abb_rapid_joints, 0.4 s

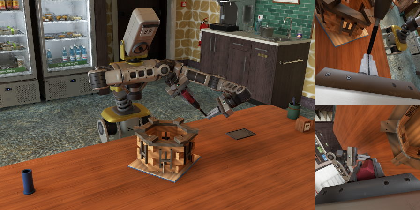R joints 104 23 -88 99 -82 53 -83, 457 86 298, 24 64 -73, -21 -70 -68, 30. L joints 72 43 -64 65 122 -111 -69, 446 220 178, -50 -59 -63, -87 32 39, 2. Torso joints 354. Base. Camera 1688 -857 827, -80 49 -34, 52 85 1
T_ROB_R: MoveAbsJ [104.3,23.2,-88.0,99.0,-81.9,52.6,-83.5], vmax, fine, tool0;
T_ROB_R: g_MoveTo 29.6;
T_ROB_L: MoveAbsJ [71.8,43.0,-63.6,64.8,122.3,-111.4,-69.4], vmax, fine, tool0;
T_ROB_L: g_MoveTo 1.6;
Set_torso [354.4];
Set_base [0.0,0.0,0.0];

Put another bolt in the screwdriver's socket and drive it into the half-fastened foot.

T_ROB_R: MoveAbsJ [101.8,25.3,-87.0,100.8,-83.1,48.6,-99.0], vmax, fine, tool0;
T_ROB_R: g_MoveTo 0.0;
T_ROB_L: MoveAbsJ [73.2,42.0,-66.2,62.7,123.3,-112.3,-71.0], vmax, fine, tool0;
T_ROB_L: g_MoveTo 0.0;
Set_torso [356.5];
